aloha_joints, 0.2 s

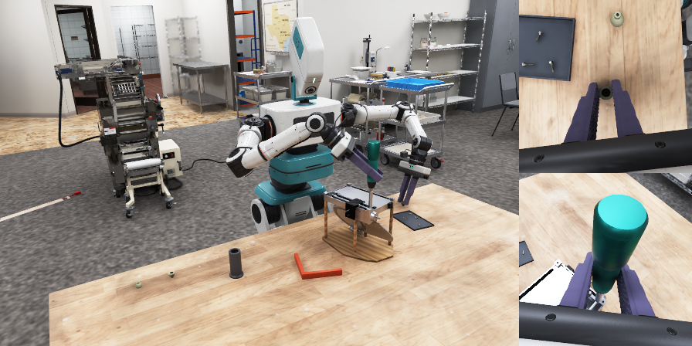R joints 79 37 -54 94 -103 71 7, 621 -82 307, 54 54 -65, 70 -71 0, 30. L joints 72 84 -90 115 -80 63 -60, 364 315 25, 3 -37 -93, -100 -9 0, 19. Torso joints 298. Base. Camera 1533 -942 768, -85 41 -34, 45 89 -5
[1.262, 1.466, -1.569, 2.002, -1.388, 1.096, -1.050, 0.15, 1.386, 0.649, -0.939, 1.642, -1.799, 1.233, 0.122, 0.24, 0.298, 0.000, 0.000, 0.000]

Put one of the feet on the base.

[1.261, 1.466, -1.570, 2.001, -1.389, 1.093, -1.050, 0.00, 1.424, 0.631, -0.931, 1.629, -1.794, 1.254, 0.133, 0.00, 0.298, 0.000, 0.000, 0.000]
